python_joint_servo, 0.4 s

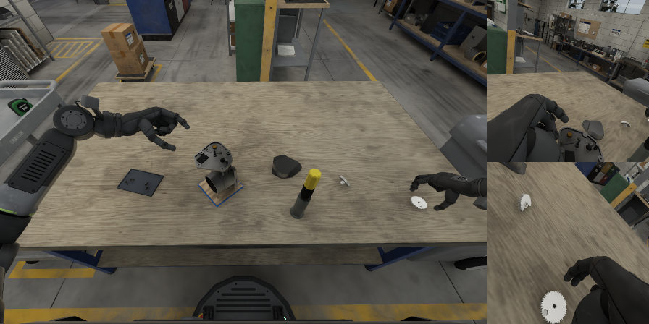R joints 15 57 7 52 84 -68 -65, 407 -630 809, -1 -1 -100, 92 38 -1, 68, tips 14 5 124, 24 88 125, 7 88 125, -10 40 66, -21 39 59. L joints 34 51 -24 99 105 -58 13, 476 179 1032, -20 -79 -58, -94 33 -12, 43, tips 16 -7 124, 15 -86 125, 6 -44 74, -10 -40 66, -21 -39 60. Torso joints 324. Base. Head 0 50. Camera 78 -1 1410, 63 0 -78, 0 -100 0
right.servo_j([0.266, 0.993, 0.115, 0.905, 1.467, -1.184, -1.128])
right.gripper.move(0.068)
right.move_thumb(0.014, 0.005, 0.124)
right.move_index(0.024, 0.088, 0.125)
right.move_middle(0.007, 0.088, 0.125)
right.move_ring(-0.010, 0.040, 0.066)
right.move_little(-0.021, 0.039, 0.059)
left.servo_j([0.597, 0.889, -0.415, 1.722, 1.831, -1.010, 0.231])
left.gripper.move(0.043)
left.move_thumb(0.016, -0.007, 0.124)
left.move_index(0.015, -0.086, 0.125)
left.move_middle(0.006, -0.044, 0.074)
left.move_ring(-0.010, -0.040, 0.066)
left.move_little(-0.021, -0.039, 0.060)
torso.move(0.324)
base.move(0.000, 0.000, 0.000)
head.move(0.000, 0.871)

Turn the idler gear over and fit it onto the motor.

right.servo_j([0.270, 0.983, 0.123, 0.868, 1.481, -1.181, -1.201])
right.move_thumb(0.015, 0.005, 0.124)
right.move_middle(0.007, 0.089, 0.125)
right.move_little(-0.021, 0.039, 0.060)
